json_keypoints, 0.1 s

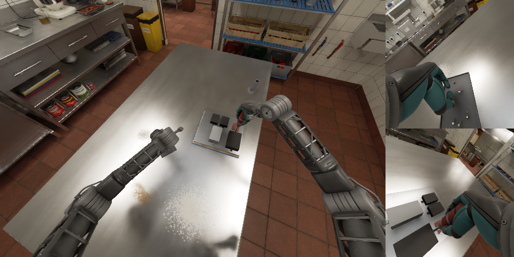R 621 -255 925, -5 1 -100, 98 20 -5, 27, tips 15 25 124, 24 66 125, 6 67 125, -10 43 56. L 562 181 793, 1 1 -100, -62 -79 -2, 2, tips 17 -35 106, 18 -59 108, 6 -43 74, -10 -40 66. Base. Head 0 58. Camera 228 0 1476, 52 0 -85, 0 -100 0
{"right": {"points": [626.6, -256.0, 1045.2, 597.5, -259.2, 926.5, 643.5, -249.8, 924.3], "thumb": [15.1, 24.7, 124.2], "index": [23.6, 66.1, 125.2], "middle": [5.9, 67.1, 125.2], "ring": [-10.2, 42.8, 55.6]}, "left": {"points": [560.1, 180.1, 913.4, 555.2, 173.0, 793.2, 568.6, 190.0, 793.6], "thumb": [17.3, -34.7, 106.3], "index": [18.1, -59.5, 108.0], "middle": [6.5, -43.4, 74.3], "ring": [-9.7, -40.3, 65.9]}, "base": [0.0, 0.0, 0.000], "head": [0.001, 1.019]}

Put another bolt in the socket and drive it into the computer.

{"right": {"points": [625.7, -259.1, 1046.2, 603.8, -260.7, 927.1, 635.3, -254.3, 925.6], "thumb": [18.6, 55.7, 113.2], "index": [21.4, 50.0, 120.2], "middle": [5.7, 53.5, 119.9], "ring": [-10.2, 42.6, 55.7]}, "left": {"points": [560.3, 179.9, 913.4, 555.5, 172.9, 793.2, 568.7, 189.8, 793.6], "thumb": [17.1, -35.1, 106.6], "index": [17.8, -59.6, 108.0], "middle": [6.4, -43.4, 73.7]}, "head": [0.001, 1.020]}
